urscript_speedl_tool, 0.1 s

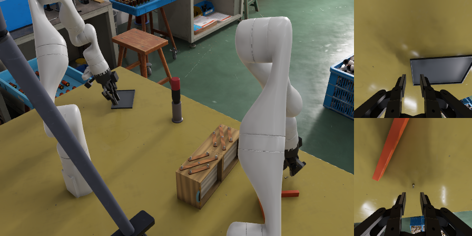R 339 892 903, 23 96 16, -58 0 82, 30. L -311 890 1361, 28 96 -2, 8 0 100, 30. Camera 945, -2 60 80, 100 4 0

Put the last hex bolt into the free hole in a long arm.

speedl(in_tool([0.000, 0.000, 0.000, 0.00, 0.00, 0.00]), a=5) # right
rq_move(224) # right
speedl(in_tool([0.000, 0.000, 0.000, 0.00, 0.00, 0.00]), a=5) # left
rq_move(165) # left
